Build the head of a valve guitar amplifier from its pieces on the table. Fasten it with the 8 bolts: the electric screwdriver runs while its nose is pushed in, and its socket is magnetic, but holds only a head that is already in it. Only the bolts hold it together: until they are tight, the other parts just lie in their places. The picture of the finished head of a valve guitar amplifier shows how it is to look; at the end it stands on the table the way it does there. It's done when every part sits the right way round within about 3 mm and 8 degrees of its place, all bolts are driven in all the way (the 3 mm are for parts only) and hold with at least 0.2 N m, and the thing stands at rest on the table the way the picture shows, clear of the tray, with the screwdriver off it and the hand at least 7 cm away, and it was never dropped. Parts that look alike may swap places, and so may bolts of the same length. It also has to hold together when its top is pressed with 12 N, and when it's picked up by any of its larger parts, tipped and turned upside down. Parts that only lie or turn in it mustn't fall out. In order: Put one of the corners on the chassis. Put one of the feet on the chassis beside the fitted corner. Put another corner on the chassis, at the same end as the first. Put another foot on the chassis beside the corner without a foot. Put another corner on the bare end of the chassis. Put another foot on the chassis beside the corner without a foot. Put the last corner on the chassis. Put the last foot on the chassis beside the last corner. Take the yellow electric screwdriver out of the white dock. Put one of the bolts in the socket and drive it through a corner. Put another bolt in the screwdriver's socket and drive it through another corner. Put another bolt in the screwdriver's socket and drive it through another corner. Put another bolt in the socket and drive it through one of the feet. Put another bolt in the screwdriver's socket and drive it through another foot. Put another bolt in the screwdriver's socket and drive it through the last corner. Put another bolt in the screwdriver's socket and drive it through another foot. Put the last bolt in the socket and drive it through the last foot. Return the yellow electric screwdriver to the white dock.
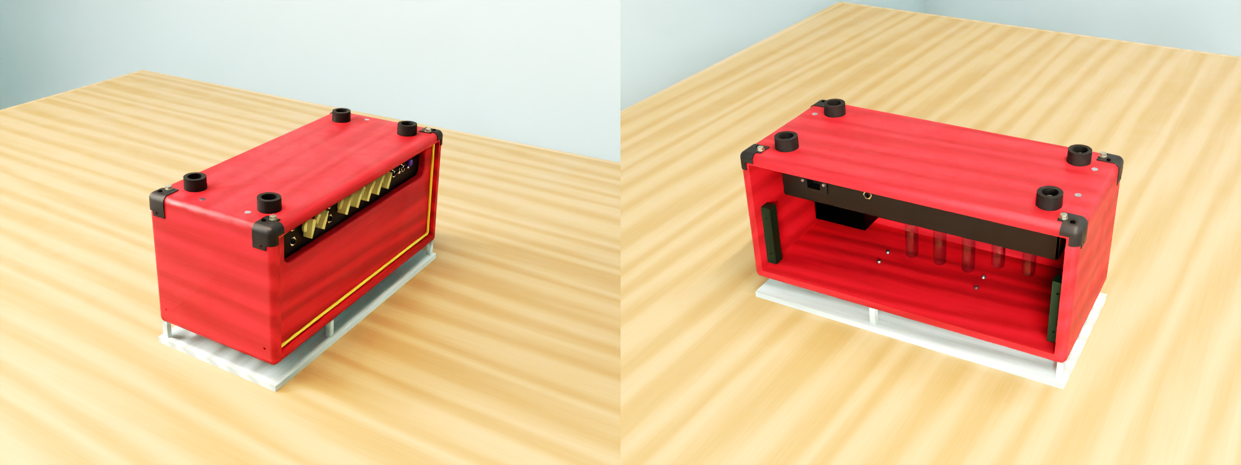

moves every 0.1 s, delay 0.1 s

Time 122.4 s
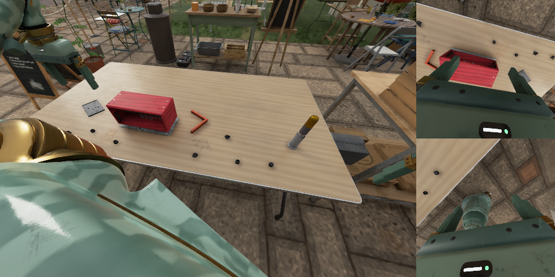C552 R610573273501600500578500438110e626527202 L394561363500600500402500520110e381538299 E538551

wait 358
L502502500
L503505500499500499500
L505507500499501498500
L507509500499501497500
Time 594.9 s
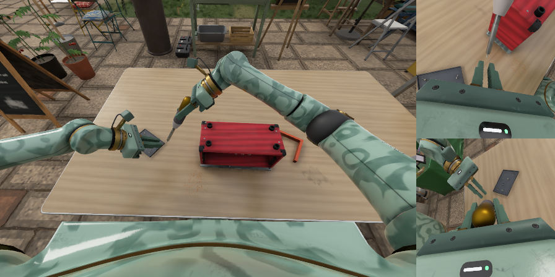C557 R477585334423560479498530595034e576565303 L456611321561572533548500412011e369547261 E500557

hold
hold
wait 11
R503495497501499499500 L497502501500502502500
R506490493502498498500 L493507504499504505500
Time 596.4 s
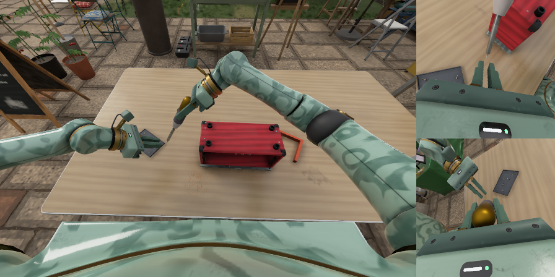C557 R477585334423560479498530595034e576565303 L456611321561572533548500412011e369547261 E500557

R510482487504496494500 L487513508498508511500
R514474481507493490500 L481519511497513516500
R520468476510491486500 L474523515496516520500
R525465473513491482500 L470526517496519523500
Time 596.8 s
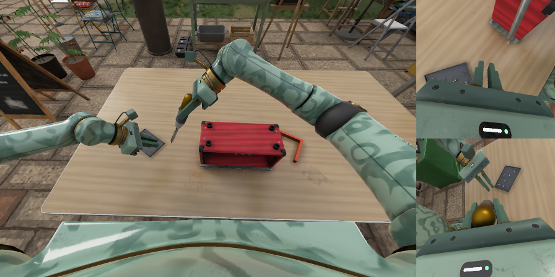C557 R481578329430568479495524597034e580558305 L451617325553581524536504407011e371548266 E500557

R526471471514491480500 L468527519496520525500
R525481470514493480500 L467528520496520526500
R522490476512495483500 L470526520496519525500
R518496483509497487500 L474523519496517522500
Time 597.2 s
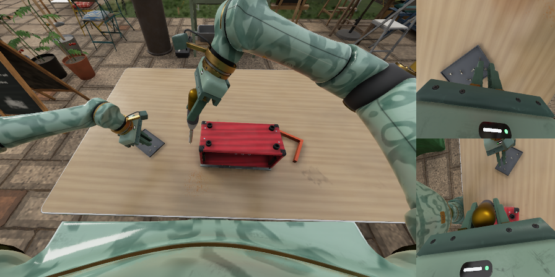C557 R491567317454588488488507599034e584538308 L437629333526596507506506400011e378548279 E500557

R511500490505498493500e500491500 L479519515497512517500
R504502495502499497500 L485515510499508512500
L491510505500505507500
R500500499 L497505502
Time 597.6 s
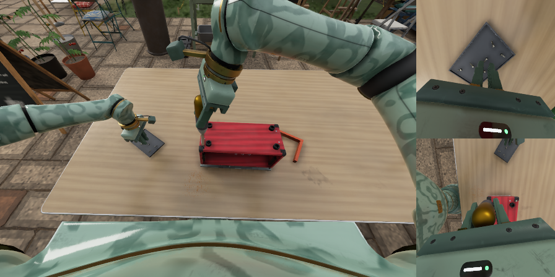C557 R496567312465594495485500599034e585532308 L428637339502600500486501401011e387549289 E500557

L500502500
hold
hold
hold
